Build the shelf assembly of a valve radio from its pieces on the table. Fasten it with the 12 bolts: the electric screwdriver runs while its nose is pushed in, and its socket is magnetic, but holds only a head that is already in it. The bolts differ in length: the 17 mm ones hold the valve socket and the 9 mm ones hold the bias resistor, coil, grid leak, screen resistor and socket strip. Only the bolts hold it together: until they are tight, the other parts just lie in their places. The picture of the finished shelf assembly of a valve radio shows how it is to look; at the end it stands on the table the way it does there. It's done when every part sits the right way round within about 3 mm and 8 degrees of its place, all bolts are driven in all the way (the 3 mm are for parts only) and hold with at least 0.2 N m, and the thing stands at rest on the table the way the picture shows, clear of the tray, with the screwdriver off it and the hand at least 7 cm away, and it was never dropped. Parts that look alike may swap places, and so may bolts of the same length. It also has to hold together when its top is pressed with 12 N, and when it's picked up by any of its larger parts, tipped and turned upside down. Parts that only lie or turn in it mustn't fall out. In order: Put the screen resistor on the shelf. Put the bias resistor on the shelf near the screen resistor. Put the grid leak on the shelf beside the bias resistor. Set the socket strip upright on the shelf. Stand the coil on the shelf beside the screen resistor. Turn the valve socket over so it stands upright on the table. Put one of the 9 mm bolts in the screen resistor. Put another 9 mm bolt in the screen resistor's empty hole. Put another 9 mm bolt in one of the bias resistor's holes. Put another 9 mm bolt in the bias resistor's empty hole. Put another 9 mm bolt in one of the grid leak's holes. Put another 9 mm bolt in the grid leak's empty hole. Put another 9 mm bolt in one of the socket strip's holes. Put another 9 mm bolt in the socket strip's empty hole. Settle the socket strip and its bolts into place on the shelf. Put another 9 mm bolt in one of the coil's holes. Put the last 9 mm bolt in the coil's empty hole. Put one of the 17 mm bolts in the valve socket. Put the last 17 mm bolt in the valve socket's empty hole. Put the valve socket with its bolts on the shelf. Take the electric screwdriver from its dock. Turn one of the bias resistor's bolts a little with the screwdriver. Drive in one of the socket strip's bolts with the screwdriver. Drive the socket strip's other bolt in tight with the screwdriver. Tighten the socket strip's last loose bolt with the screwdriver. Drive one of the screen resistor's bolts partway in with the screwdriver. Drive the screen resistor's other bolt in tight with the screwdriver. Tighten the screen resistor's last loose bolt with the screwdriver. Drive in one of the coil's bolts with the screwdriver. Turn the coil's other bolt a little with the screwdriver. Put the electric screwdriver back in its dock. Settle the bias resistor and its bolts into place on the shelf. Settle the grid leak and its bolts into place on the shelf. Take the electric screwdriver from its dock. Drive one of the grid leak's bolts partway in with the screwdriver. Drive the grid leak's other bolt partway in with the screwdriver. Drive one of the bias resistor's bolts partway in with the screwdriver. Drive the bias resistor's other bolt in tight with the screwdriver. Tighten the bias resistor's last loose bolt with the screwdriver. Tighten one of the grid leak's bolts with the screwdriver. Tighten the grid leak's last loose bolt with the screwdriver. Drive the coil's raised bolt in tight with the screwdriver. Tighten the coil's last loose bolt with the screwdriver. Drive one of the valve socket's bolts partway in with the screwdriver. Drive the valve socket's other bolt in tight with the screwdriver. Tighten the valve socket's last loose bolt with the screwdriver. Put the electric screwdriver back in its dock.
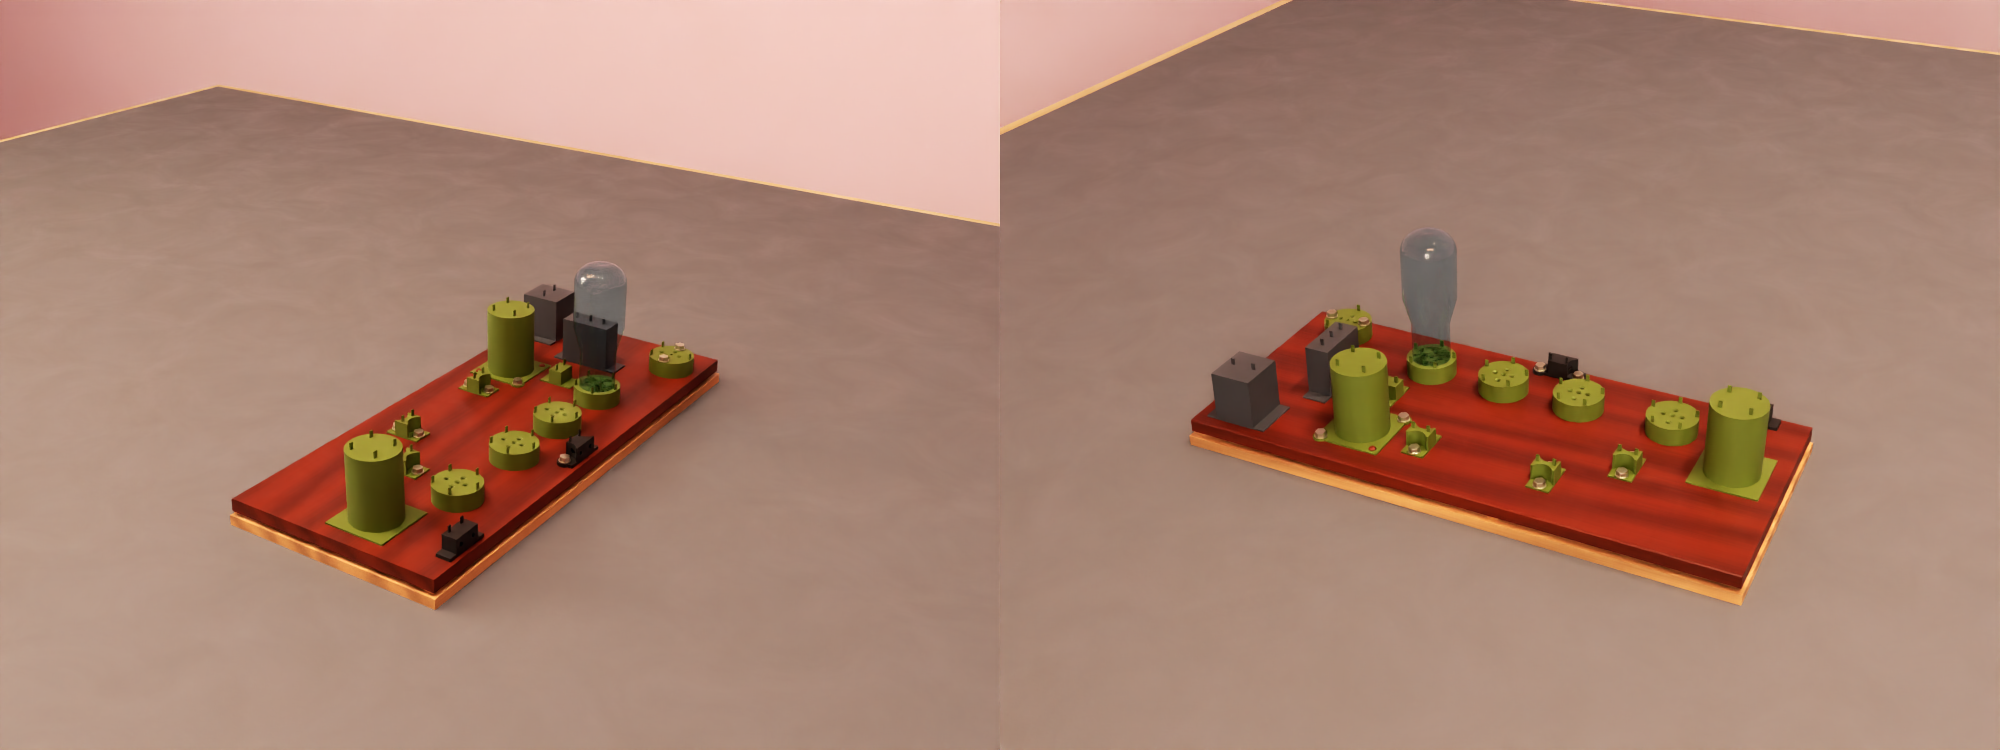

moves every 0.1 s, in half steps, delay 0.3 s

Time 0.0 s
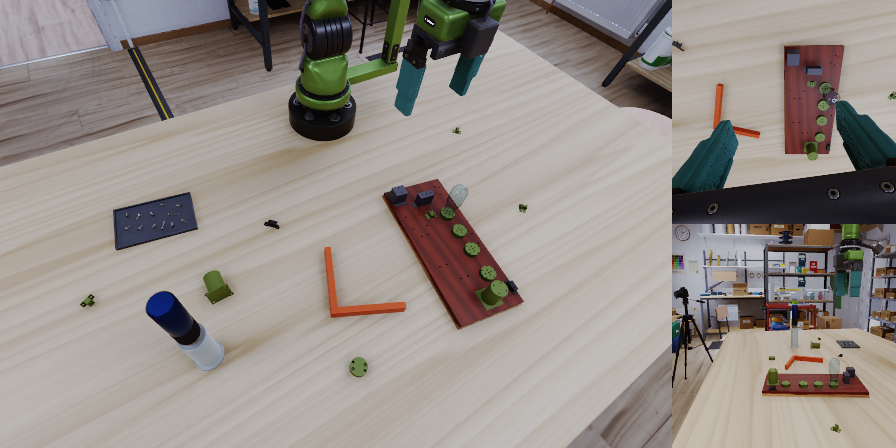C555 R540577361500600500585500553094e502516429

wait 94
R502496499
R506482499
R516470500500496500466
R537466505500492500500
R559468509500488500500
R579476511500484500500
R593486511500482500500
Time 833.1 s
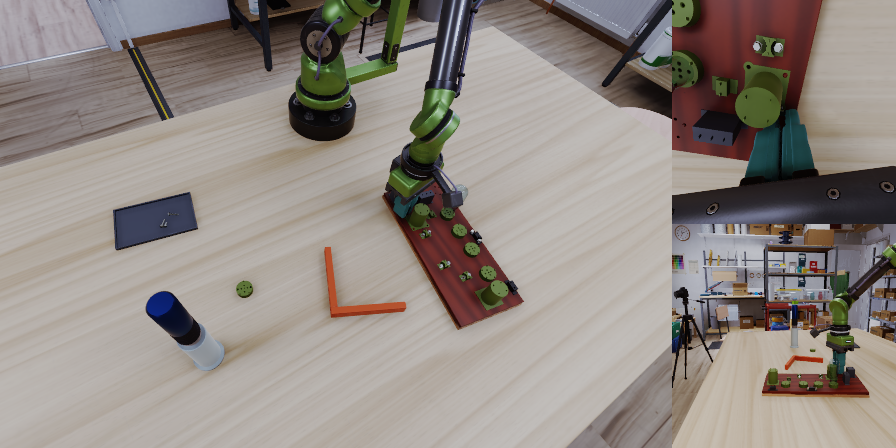C555 R544641359502600503426503433006e545533416

R500506500
hold
hold
hold
hold
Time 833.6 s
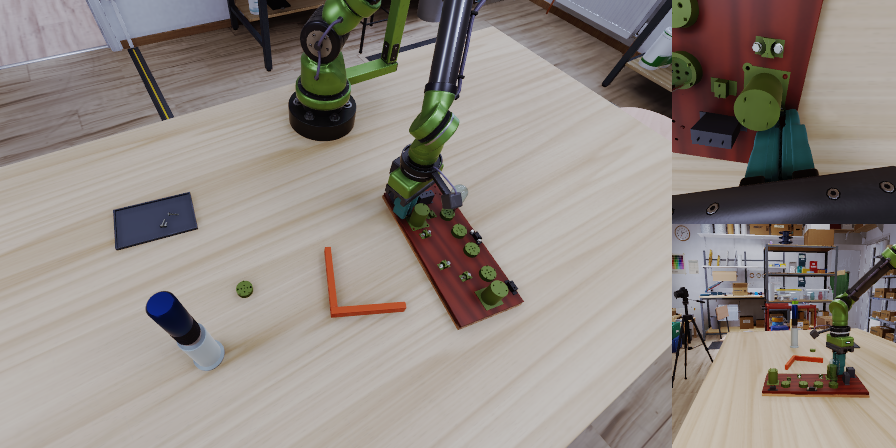C555 R544642359502600503426503433006e545533415

hold
hold
R500500500
R500500500500500500503
hold
R500498500
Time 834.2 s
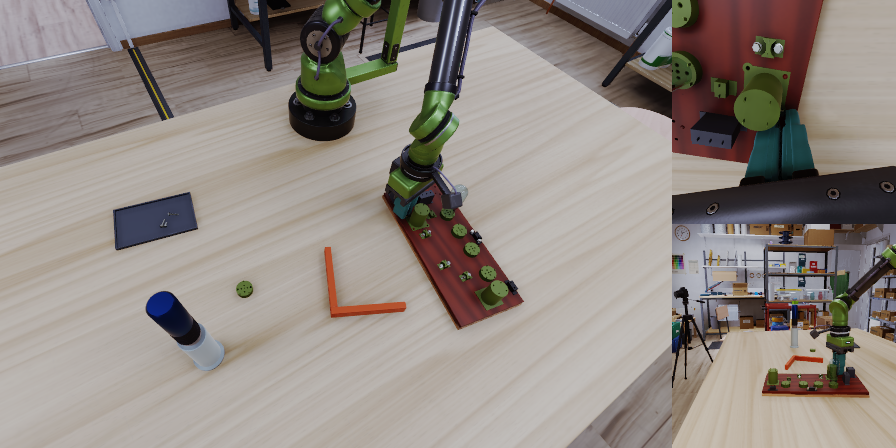C555 R544642359502600503426503433006e545533415

R500496500
R500494500
R500492500
R500488500
R502486499
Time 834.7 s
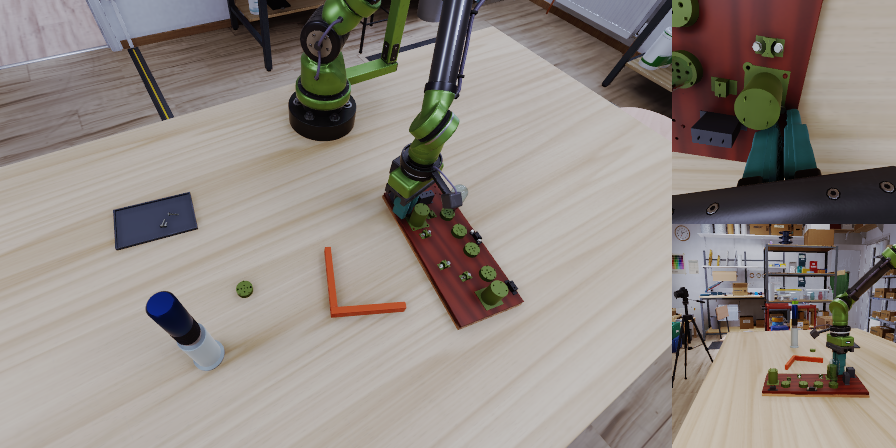C555 R544642359502600503426503433009e545533416

R502486499
R500492500
hold
hold
hold
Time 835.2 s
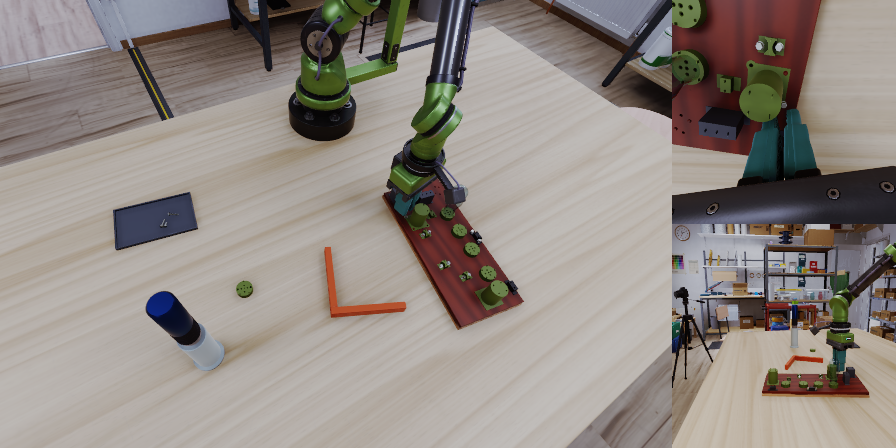C555 R544638359502600503426503433009e543532417

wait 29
R499494498
R494482494
R482470485500504500500
R466462475499508498500
R448464463496512497500
R435470451496514497500
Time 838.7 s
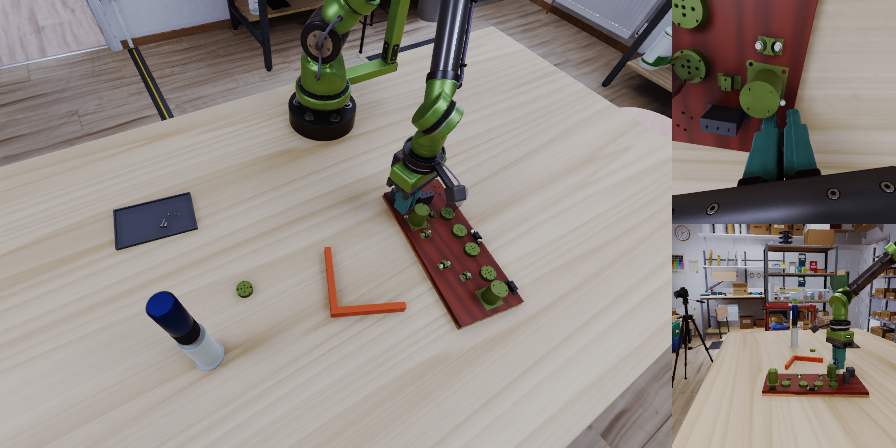C555 R543636358502600503426503433009e542531417

R424476448495514498537
R417482452495514498500
R413486457494516497500
R409490459494516497500
R407492464495516498500
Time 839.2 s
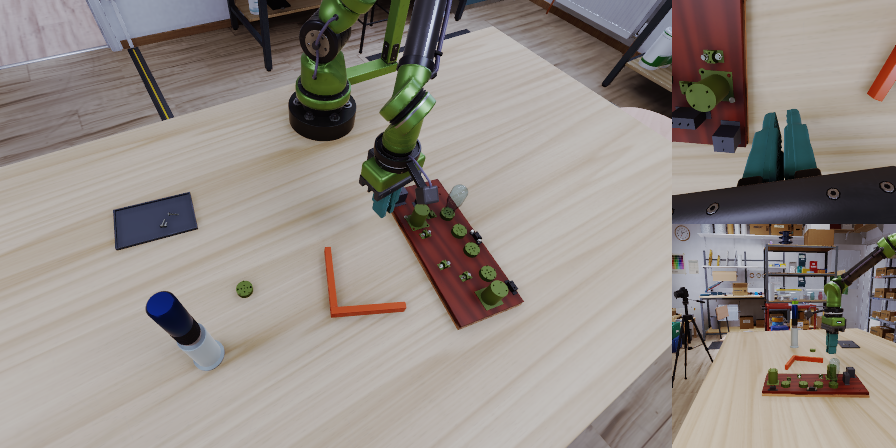C555 R528628348504600499419503441009e536528413

R407496471495516498500
R405498477495516498500
R404500479493514499500
R405500481493514499500
R407502485493514499500
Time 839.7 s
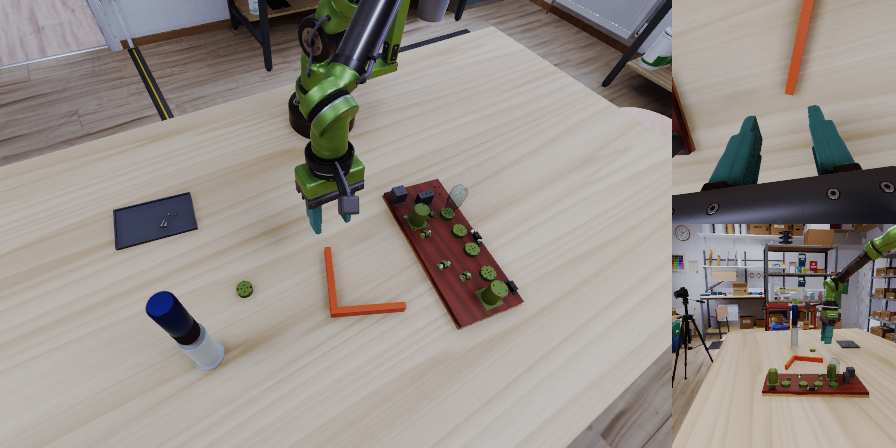C555 R504625337506600494411503454046e528529402

R406504490496514500500
R404504495496514500500
R402506499493516499500
R401510502493516499500
R404514507496514500500
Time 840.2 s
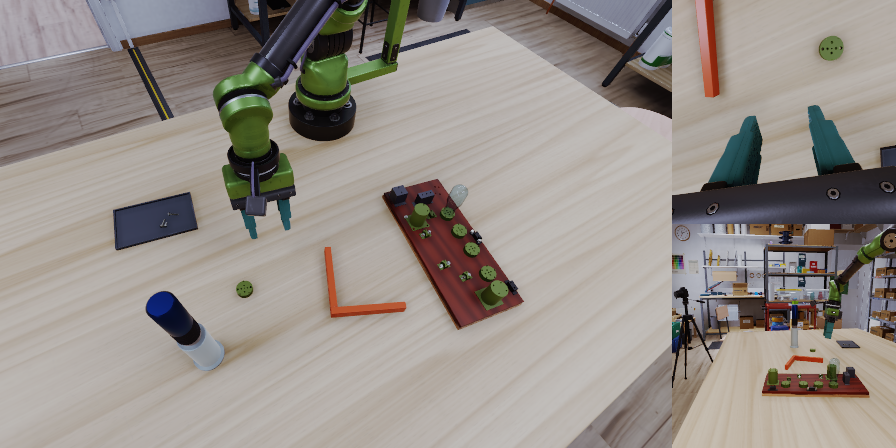C555 R478626333506599487406502466046e519531392

R406518512496512500500
R407524517494514501500
R408528519494514501500
R417530518496512500500
R430532518496510500500
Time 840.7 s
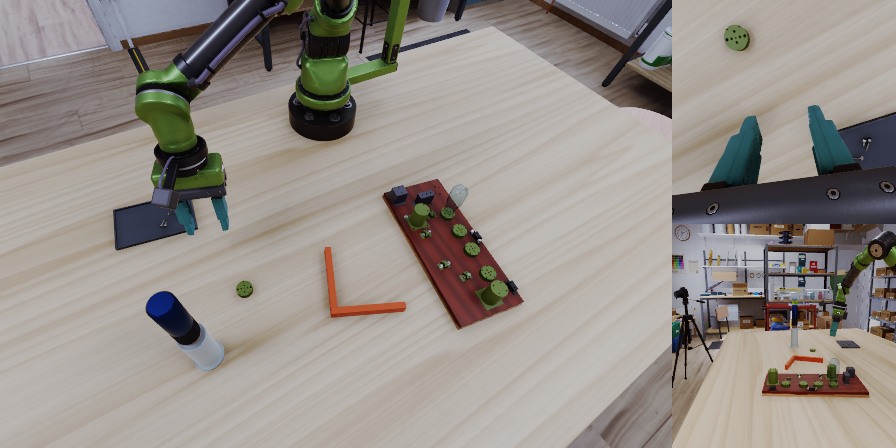C555 R451629334505598482402501479046e505535383

R445530516496508502500
R459526513496506502500
R474520510
R485516506
R495510503500502500500
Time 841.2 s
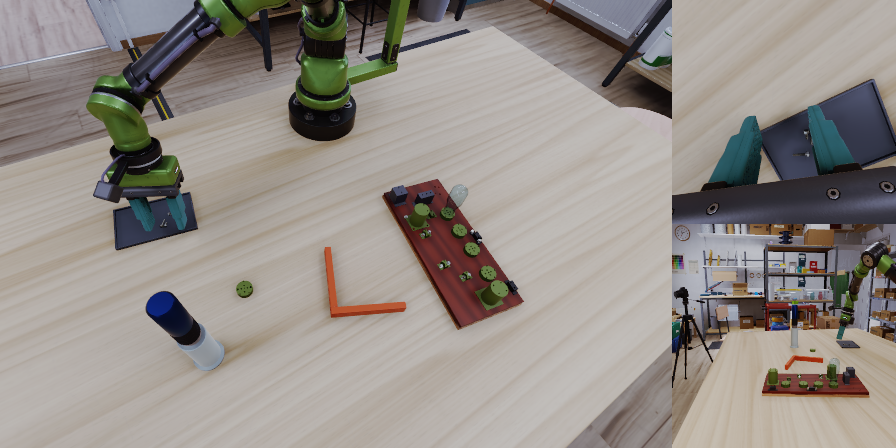C555 R431637339503597477401501489046e491541377

R498504501
hold
hold
hold
hold
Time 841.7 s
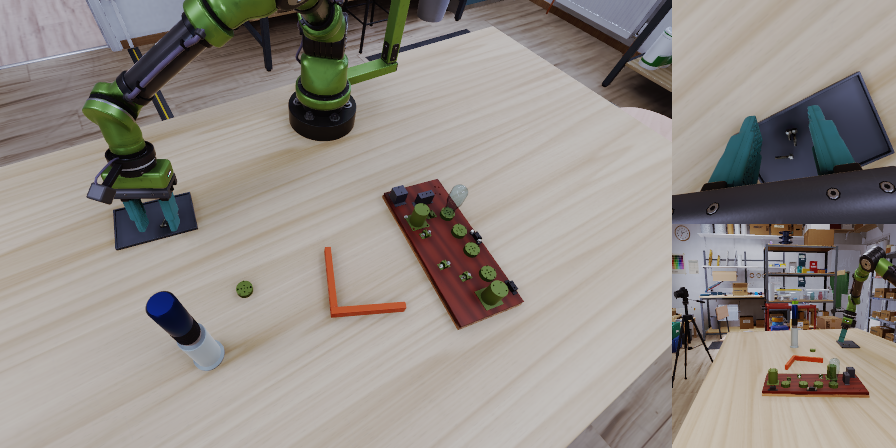C555 R427641341502597476400500491046e488543376

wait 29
R500500500500500500465
hold
hold
hold
hold
hold
hold
hold
R500502500498500501500
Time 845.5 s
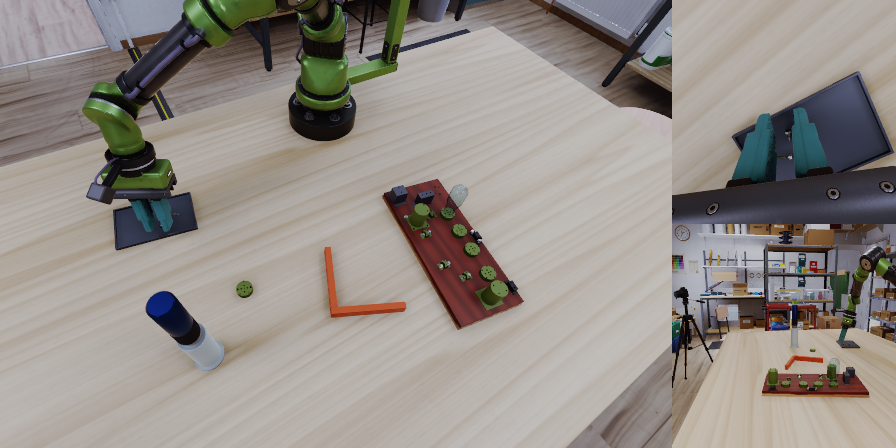C555 R427641341502597476400500491013e488543376

R501506497494498501500
R500510496493498499500
R502512495
R501512497
R502512499
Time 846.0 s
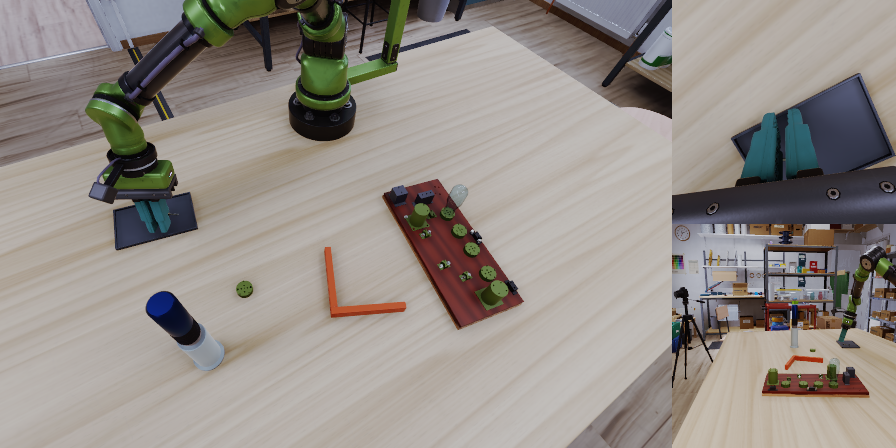C555 R427642341502596474400500491011e487543376

R500512500
R500510500
R500506500
R499504503
R499502507
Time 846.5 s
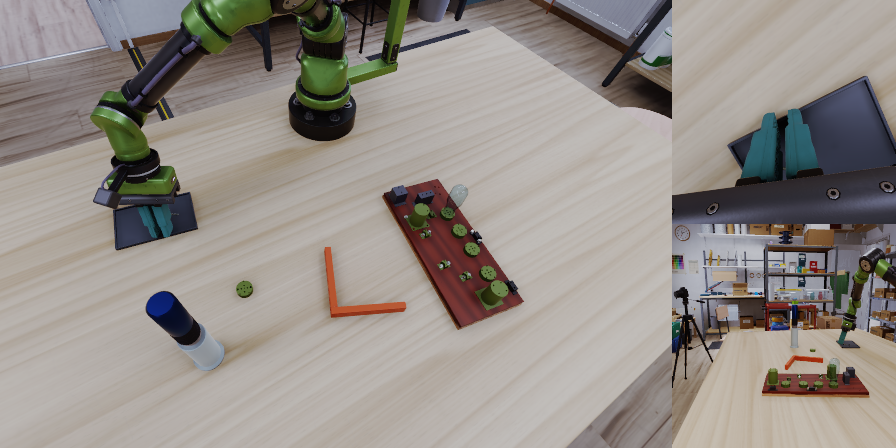C555 R427645340502596473400500491011e486545375

R499500507
R498498505
R498500505
R498500505
hold
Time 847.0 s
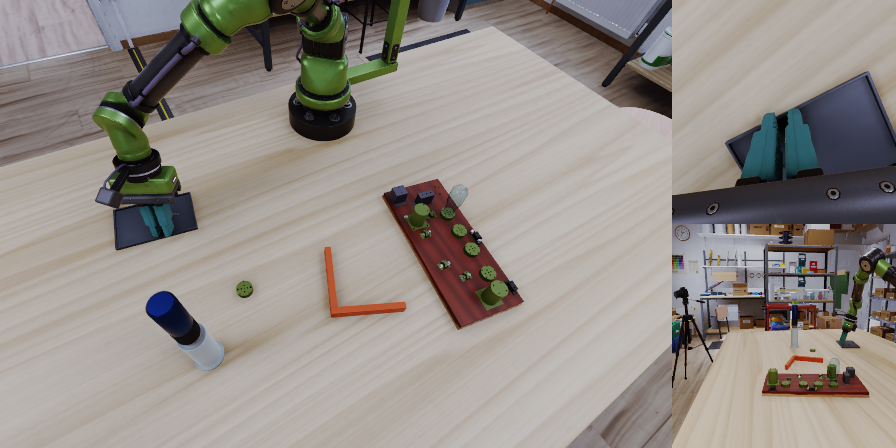C555 R427645341502596473400500490011e486545375

R500500500500500500489
R500500500
hold
hold
hold
hold
